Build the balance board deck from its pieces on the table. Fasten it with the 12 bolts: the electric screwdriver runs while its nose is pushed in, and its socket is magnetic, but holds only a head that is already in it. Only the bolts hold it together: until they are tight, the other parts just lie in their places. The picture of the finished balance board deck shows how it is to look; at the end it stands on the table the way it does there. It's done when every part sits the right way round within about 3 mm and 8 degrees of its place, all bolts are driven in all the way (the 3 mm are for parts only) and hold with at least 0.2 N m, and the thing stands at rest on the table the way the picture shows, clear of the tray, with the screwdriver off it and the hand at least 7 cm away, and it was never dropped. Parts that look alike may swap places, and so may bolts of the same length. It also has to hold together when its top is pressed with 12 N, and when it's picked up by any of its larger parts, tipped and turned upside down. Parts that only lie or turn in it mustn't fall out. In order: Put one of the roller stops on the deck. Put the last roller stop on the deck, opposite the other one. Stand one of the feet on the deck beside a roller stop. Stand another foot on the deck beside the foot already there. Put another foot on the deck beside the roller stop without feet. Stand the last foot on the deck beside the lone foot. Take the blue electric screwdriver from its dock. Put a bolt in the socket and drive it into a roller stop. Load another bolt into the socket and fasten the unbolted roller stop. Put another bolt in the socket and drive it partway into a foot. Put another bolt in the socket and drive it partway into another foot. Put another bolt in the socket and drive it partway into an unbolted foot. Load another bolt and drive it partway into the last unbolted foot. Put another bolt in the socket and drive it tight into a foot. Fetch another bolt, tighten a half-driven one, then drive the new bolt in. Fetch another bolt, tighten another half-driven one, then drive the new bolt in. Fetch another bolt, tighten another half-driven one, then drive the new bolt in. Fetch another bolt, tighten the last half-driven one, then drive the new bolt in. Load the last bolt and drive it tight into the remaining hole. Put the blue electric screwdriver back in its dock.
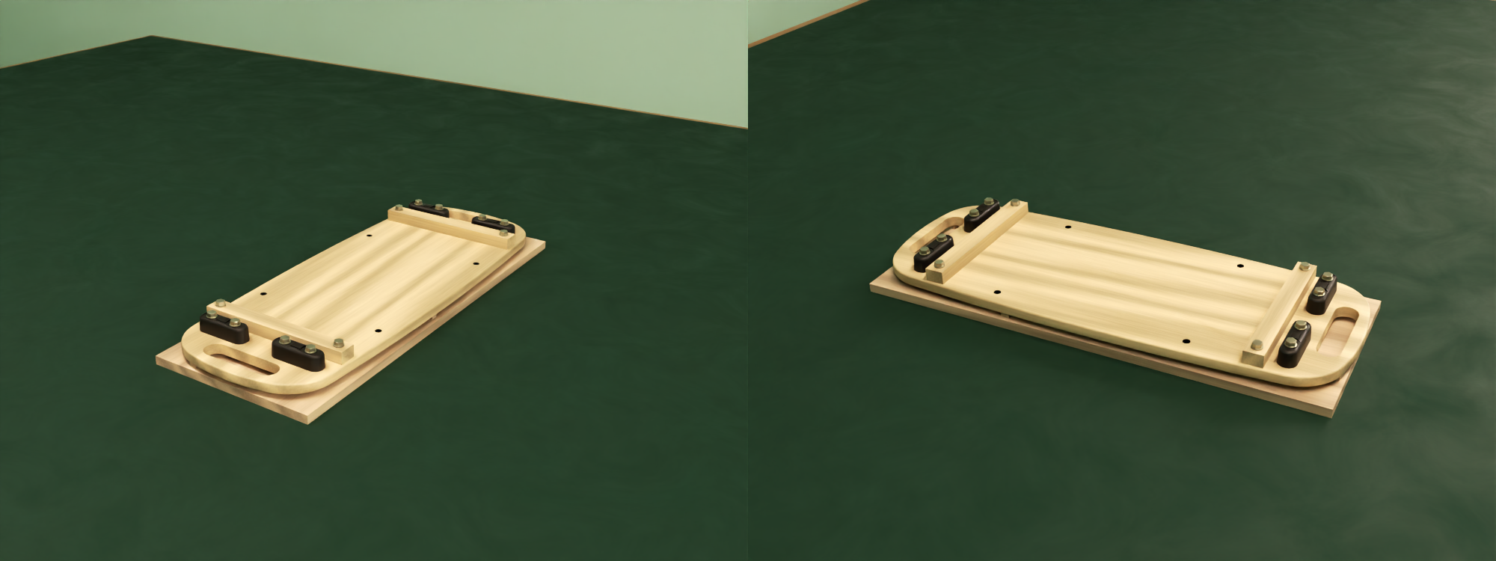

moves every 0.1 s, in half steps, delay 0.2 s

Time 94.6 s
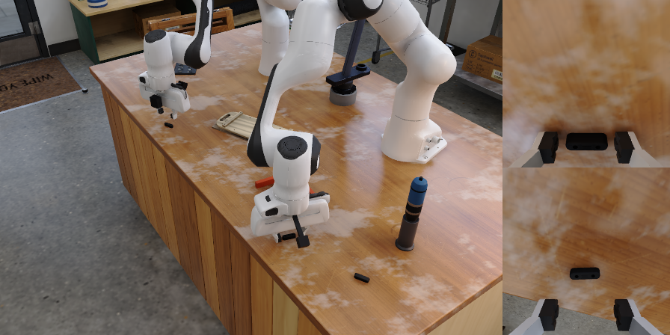C537 R424715611500600500581500442049e474589684 L522727471500600499403499474050e557598550

L500500500500500500460
L500500500500500500460
L500500500500500500463
hold
hold
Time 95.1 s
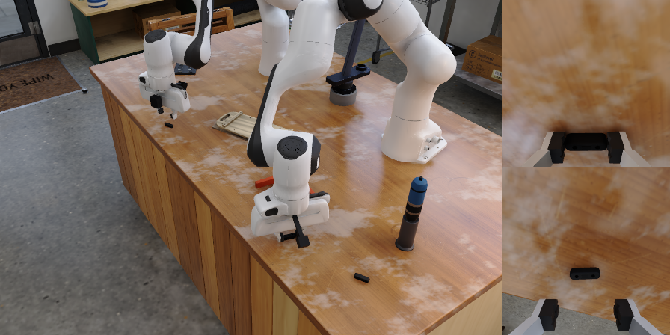C537 R424715611500600500581500442049e474589684 L522727471500600499403499474036e557598550

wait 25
L500494500
L500484500
L501472504e508484514
L502464513500498500500
L505464531500494500500
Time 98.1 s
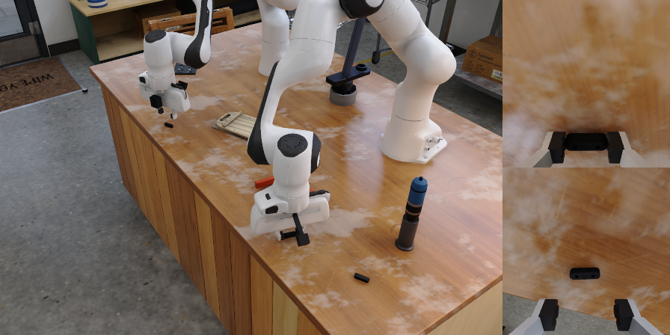C537 R424715611500600500581500442049e474589684 L522725471500600498403499474036e558597550

L506468550500492500500
L506478574502488499500
L506488591502484499500e523466553
L506496601502482499500
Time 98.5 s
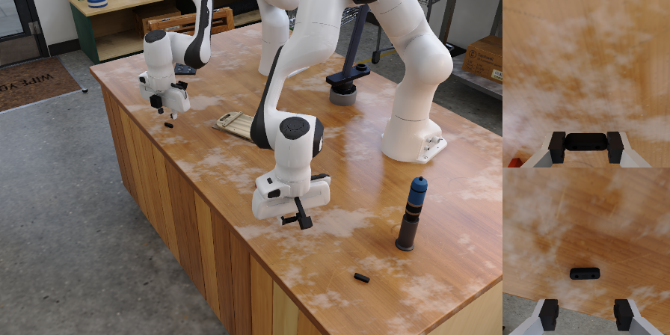C537 R424715611500600500581500442049e474589684 L523718480499600498405498469036e562590556

L508498605500482497500
L509496606499482498500
L510496608500484500500e533472550
L512494607502484499500
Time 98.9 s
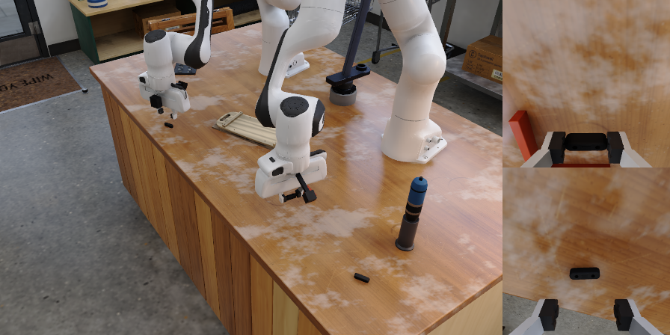C537 R424715611500600500581500442049e474589684 L524716501499600498410499456036e567583566

L512494604502482499500
L512496604500482497500
L511500605500482497500
L509498606500482500500e535484536
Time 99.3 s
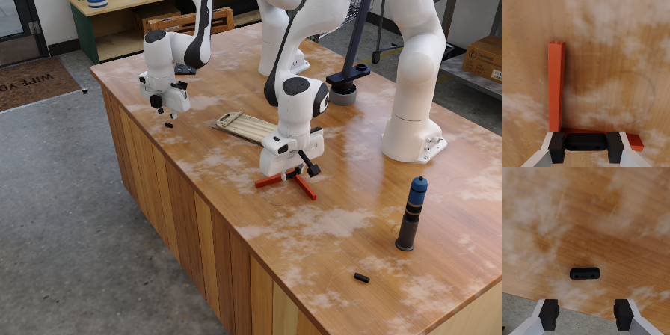C537 R424715611500600500581500442049e474589684 L527715524499600498417498444036e575577576

L509496606500484500500
L508496607502484499500
L509496606502482499500
L509494606500482500500
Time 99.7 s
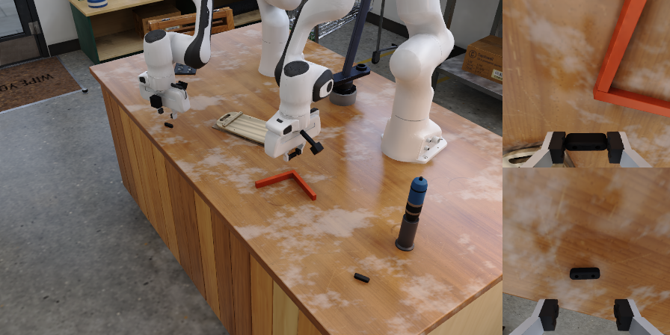C537 R424715611500600500581500442049e474589684 L529714547500600498426498433036e584573584

L510494603500484500500e534492527
L507498600502484499500
L508502595502484499500
L508508580502488499500
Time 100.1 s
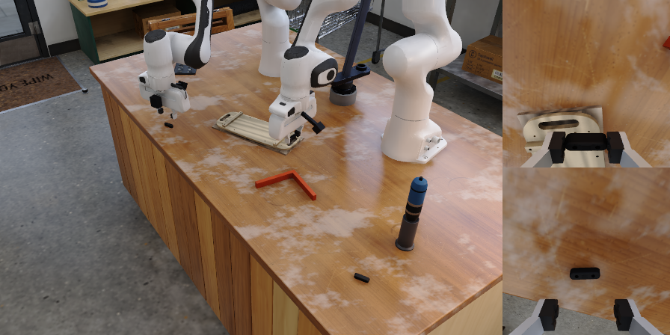C537 R424715611500600500581500442049e474589684 L530713569500600497435498424036e591570589

L507514561501492502500
L505520538501494502500
L503524518
L501524504
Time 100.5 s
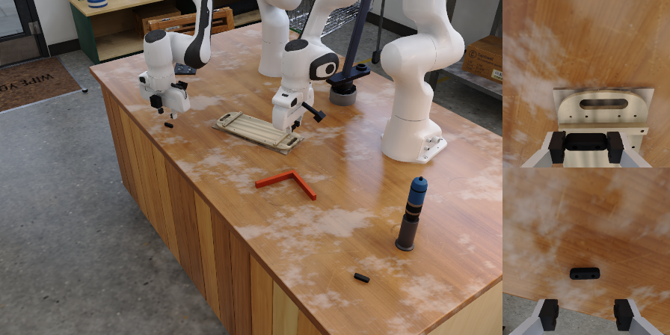C537 R424715611500600500581500442049e474589684 L532715585500600497443498418036e594571596

L500518503
hold
L502502499
hold
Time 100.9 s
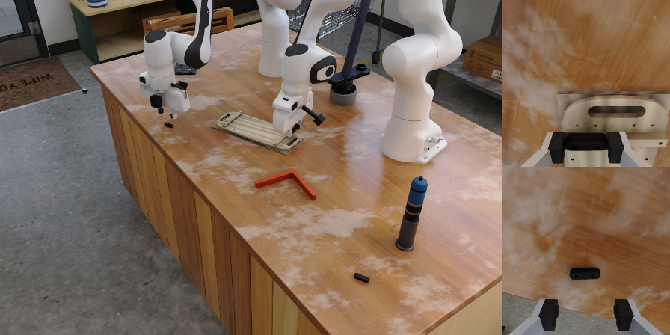C537 R424715611499600500581500442049e474589684 L532720587500600498443498418036e590574600

hold
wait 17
L498504501
L498506501
L500510500e493510515
